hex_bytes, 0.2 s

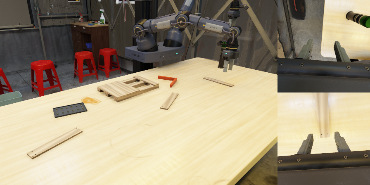R 551 378 1234, 0 100 0, 77 0 63, 52. L 745 177 1735, 0 100 1, -78 0 -63, 52. Base. Camera 477, 0 40 92, 100 0 0

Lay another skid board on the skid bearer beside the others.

81B80086680080080087E800800800800800800880800800800
